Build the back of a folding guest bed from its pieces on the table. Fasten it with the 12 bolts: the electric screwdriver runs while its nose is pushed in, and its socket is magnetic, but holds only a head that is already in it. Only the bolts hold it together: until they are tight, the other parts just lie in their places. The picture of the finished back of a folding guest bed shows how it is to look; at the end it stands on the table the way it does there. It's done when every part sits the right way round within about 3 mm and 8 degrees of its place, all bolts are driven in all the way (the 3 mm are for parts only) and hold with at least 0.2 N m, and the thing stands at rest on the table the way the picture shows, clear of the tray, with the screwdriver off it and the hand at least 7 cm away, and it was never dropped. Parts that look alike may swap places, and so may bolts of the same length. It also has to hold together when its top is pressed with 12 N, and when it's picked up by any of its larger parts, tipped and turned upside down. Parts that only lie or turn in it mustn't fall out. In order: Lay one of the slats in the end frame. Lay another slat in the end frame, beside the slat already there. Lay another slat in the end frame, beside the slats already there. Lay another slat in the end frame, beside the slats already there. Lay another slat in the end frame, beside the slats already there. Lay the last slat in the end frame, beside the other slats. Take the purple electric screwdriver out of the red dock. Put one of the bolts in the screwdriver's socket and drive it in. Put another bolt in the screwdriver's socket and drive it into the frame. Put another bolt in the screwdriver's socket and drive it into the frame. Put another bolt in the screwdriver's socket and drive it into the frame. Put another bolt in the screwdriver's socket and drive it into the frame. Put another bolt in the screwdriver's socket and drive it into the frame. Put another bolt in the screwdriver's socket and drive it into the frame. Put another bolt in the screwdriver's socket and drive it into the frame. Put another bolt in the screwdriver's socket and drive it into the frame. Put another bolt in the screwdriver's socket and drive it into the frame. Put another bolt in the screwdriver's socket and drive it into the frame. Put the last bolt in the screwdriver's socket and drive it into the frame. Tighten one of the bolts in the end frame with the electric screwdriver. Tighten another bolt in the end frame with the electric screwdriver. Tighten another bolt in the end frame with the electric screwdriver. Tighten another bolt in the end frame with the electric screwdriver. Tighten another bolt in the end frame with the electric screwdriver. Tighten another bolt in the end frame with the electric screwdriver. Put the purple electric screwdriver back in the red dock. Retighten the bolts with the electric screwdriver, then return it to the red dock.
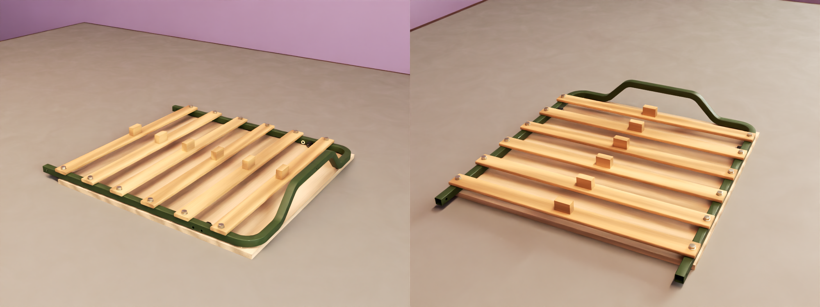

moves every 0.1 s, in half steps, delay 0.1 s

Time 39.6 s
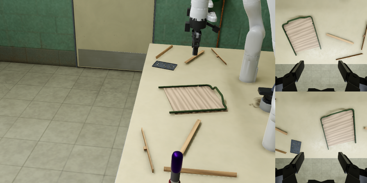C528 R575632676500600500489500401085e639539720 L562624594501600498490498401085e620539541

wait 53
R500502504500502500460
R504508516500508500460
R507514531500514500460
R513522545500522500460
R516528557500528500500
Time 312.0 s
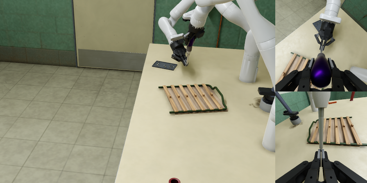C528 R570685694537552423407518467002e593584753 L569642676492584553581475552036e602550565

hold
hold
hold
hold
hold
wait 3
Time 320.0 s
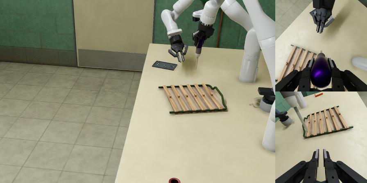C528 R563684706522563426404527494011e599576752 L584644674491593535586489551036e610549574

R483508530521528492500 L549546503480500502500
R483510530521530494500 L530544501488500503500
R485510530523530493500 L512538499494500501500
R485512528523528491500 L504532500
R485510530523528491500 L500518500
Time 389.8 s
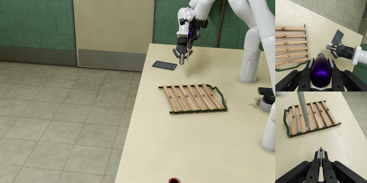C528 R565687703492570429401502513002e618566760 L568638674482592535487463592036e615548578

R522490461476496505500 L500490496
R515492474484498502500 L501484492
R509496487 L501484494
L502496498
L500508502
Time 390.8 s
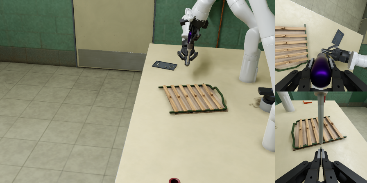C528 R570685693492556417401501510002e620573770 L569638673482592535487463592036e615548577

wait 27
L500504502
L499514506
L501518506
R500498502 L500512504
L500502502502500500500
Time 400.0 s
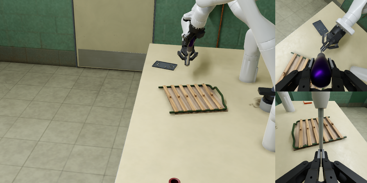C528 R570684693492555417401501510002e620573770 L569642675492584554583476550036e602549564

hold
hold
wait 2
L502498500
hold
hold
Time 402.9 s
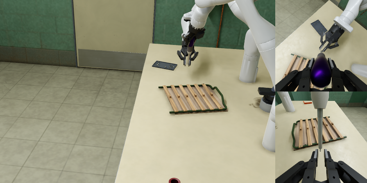C528 R570684693492555417401501510016e620573770 L569642675493584554585477547036e600550563

hold
L500498500
hold
hold
hold
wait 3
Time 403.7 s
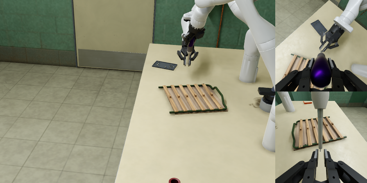C528 R570684693492555417401501510015e620573770 L569642675493584554585477547036e600550563

hold
hold
hold
hold
hold
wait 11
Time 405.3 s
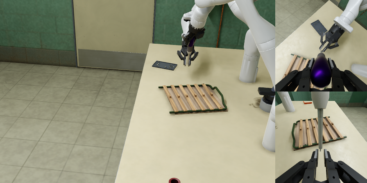C528 R570684693492555417401501510015e620573770 L569642675493584554585477547036e600550563

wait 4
R501496506 L500492496
R500490518 L499478492
R497484532504498504494 L502470480
R494484541509492505500 L510472465496500500500
R487490544513486509500 L518490444492500501500
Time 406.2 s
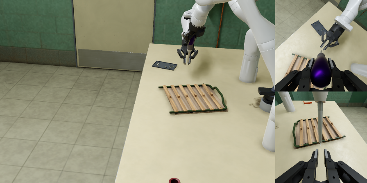C528 R570683696492556417401501510015e621572770 L569639674493584554585477547036e602549561

R476502539519482510500 L526506427488500501500
R469508531524478514500 L533520412486500500500
R467512530526476515500 L534520408486500502500
R467512532526476515500 L536516408484500502500
R467512532524478516500 L540518405482500500500e548480465
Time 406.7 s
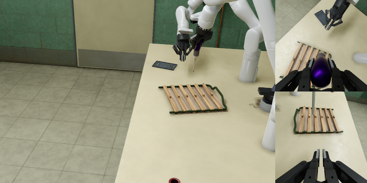C528 R564683707498569428401489492008e619568763 L577640654492589546586483549036e613542551

R467512532524478516500 L538520403482500500500
R469512532526478513500 L536522404484500502500
R469508530526476515500 L536520404484500502500
R469508531526476515500 L536520404482500500500
R469510531526478515500 L534522406484500500500
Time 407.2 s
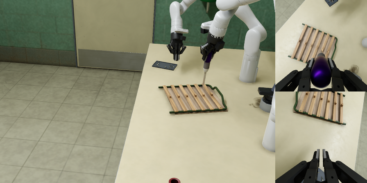C528 R556686716501584445408480467008e614566756 L587646628491594532586491551036e629537542

R469510531526478515500 L533526412484500500500
R467508534526478515500 L525530429488500501500
R467508534526478515500 L515536452492500501500
R471510531526478515500 L507538473494500501500
R471512531526478515500 L503532490
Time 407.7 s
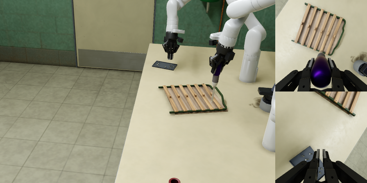C528 R548689725498594466420478444008e611563750 L594654608490597521586498551036e641535538

R469510531526478515500 L502522498
R467508532526476515500
R467508534526478515500
R467510534526478515500e491492469
R467510532526478515500
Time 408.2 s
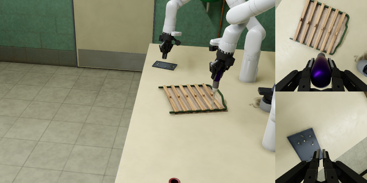C528 R540692733490598485436482426008e609562743 L594659606490598519586499551036e638535539

R467508532524478516500
R469508533524478516500
R469510533526478515500
R473516525522480514500
R480528518517486510500
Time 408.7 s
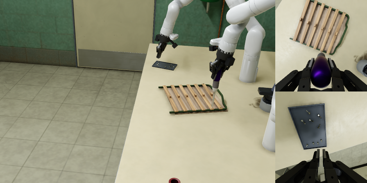C528 R531695742478597503455493411008e606561737 L594659606490598519586499551036e638535539

R491536513511492507500
R496536502
R500524504
hold
R500504500
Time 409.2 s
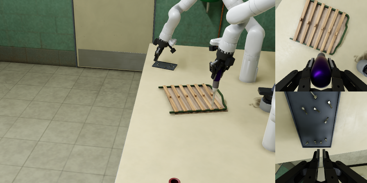C528 R527702746470595511464499407008e601564735 L594659606490598519586499551036e638535539

hold
hold
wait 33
R500506500
R502516500 L502500498
R502520500
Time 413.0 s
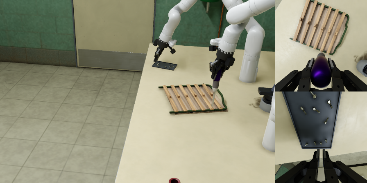C528 R527704746470595511464500407008e601564735 L594659606490598519586499551036e638535539

R500516500 L500500498
R498510500502500500500
R500512500 L500500500
R500510500 L500500502
R500506500
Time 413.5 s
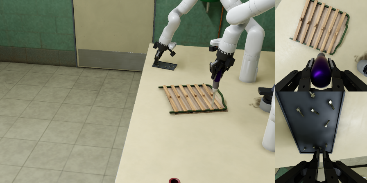C528 R527707746471595512464500407008e598566734 L594660606490598519586499551036e638535539

R500504496
L502498500
R499504494
L500498500
L498498500
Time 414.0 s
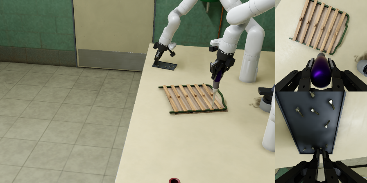C528 R527708746471595512463501407008e597567733 L595660606490598519586499551036e638535539

R502504496498500500492 L498500498
L500500496
L502498496
L504498500
R502500500 L504498504
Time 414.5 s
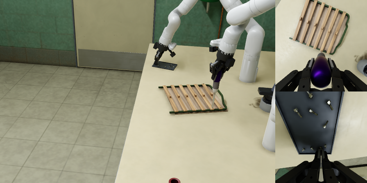C528 R527708745470595511464500407001e598567734 L595660606490598519586499551036e638535539

hold
L498500502
R498504500 L496500500
hold
hold
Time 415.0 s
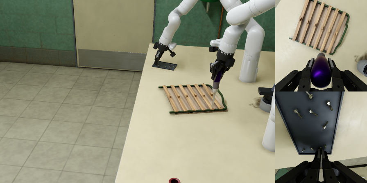C528 R527708745471595511463500407002e598567734 L595660606490598519586499551036e637535539

hold
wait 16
R500500500 L500500500
R500486500 L502502500
R500470498 L502504500
R501450494498504498500 L502502500
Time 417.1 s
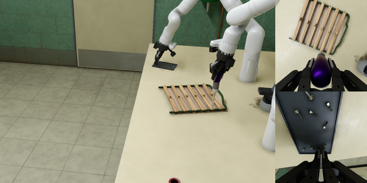C528 R527706745470595511464500407002e598566734 L595661606490598519586499551036e637535539

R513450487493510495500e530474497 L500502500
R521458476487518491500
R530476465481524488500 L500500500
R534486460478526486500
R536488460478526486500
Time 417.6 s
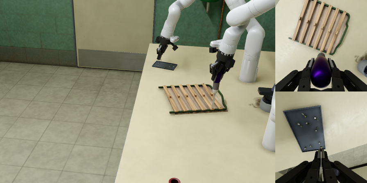C528 R533696739478597505450493414002e605560734 L595661606490598519586499551036e636535539

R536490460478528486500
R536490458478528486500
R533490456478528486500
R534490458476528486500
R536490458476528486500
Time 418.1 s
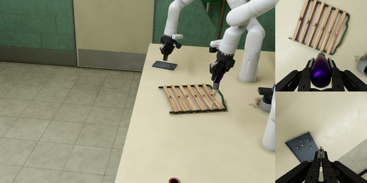C528 R542693727490599490428486432004e608558735 L595661606490598519586499551036e637535539

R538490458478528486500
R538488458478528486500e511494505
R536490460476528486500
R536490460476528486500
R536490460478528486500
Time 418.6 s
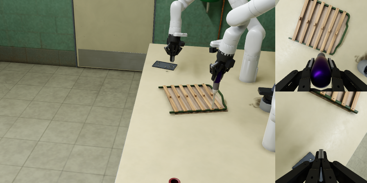C528 R552690716497596472411484456000e612557738 L595661606490598519586499551036e637535539

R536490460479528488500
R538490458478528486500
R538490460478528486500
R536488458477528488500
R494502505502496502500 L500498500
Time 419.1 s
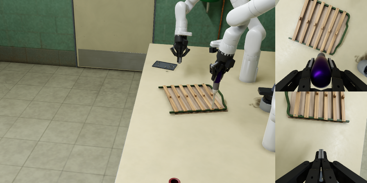C528 R561687705498589455402490484000e616556742 L595661606490598519586499551036e637535539

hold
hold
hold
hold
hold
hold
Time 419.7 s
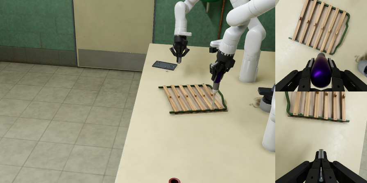C528 R560687706498590457403488479000e616556742 L595661606490598519586499551036e637535539

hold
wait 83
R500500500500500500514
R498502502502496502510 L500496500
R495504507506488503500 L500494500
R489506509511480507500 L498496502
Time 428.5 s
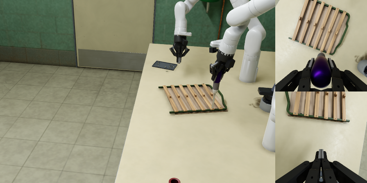C528 R560687706498591458403488478000e616556742 L595661606490598519586499551036e637535539

R485508512513476509500
R484508516515472510500
R482508518517468510500 L500502500
R482508516517468510500
R482510516517468510500 L500502498
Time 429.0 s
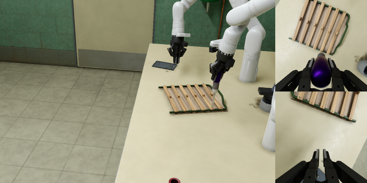C528 R556689710500595469412485454010e613556738 L595661606490598519586499551036e636535539

R481510514517468512500
R483508514517468512500
R483508514517468510500
R482508516519468510500 L502502500
R479510514517468512500
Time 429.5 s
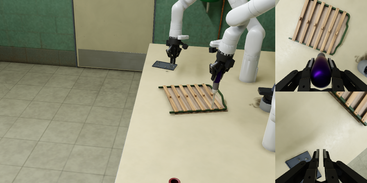C528 R552692714497599483432486428010e610557734 L595661606490598519586499551036e636535539

R482510516517470512500
R482510518517470512500
R484508516517468510500
R482508518517468510500
R481512514517470510500
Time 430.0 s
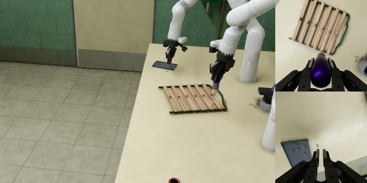C528 R547695719490599497457493410010e609556731 L595661606490598519586499551036e637535539

R487522513515476508500
R493532507509484507500e480508480
R496534504504492504500
R498530500
R498516500
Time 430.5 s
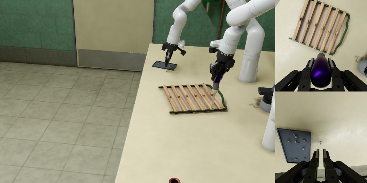C528 R543702722483598504476500403010e604558727 L595661606490598519586499551036e637535539

R500506500
hold
hold
hold
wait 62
R500506502500506500500 L496502498
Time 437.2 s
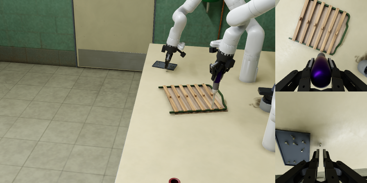C528 R543704722483598504476500403010e603559726 L595661606490598519586499551036e637535539

R500510504500514500500 L494502499
R501514506500516500500 L498500500
R499512506502514500500 L502498504
R500514502 L502500500
R500512500 L500500496
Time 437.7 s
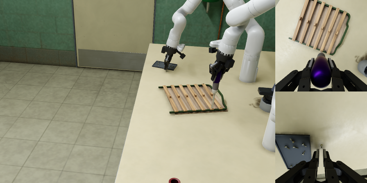C528 R543706723483598506466500406010e601561724 L595662606490598519586499551036e636535540

R500512502 L498500498
R500510498 L500500504
R500508500 L502500502
R500506500 L504500498
R500506500 L502500498
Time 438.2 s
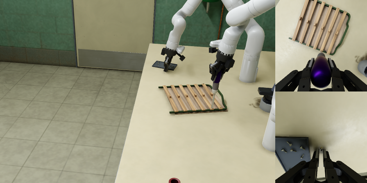C528 R543709723484598507466501406010e599562723 L595662606489598519586499551036e636535540

L498498500
R500506500500500500490
hold
hold
hold
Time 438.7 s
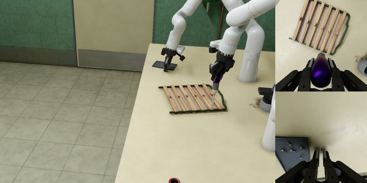C528 R543709722483598506466500406002e599562723 L594662606490598519586499551036e636535539

hold
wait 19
L500500500
L502504500
L502506500
L502510498
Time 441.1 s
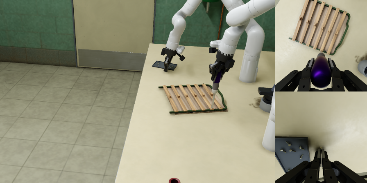C528 R543709723483598506466500406002e599562723 L595662606490598519586499551036e636535539

L502510496
L502510496
L502510496
hold
hold
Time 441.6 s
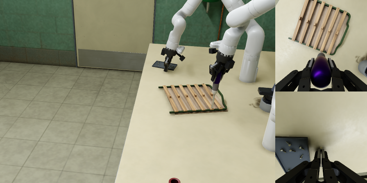C528 R543709723483598506466500406002e599562723 L594662606490598519586499551036e636535540

hold
hold
hold
hold
hold
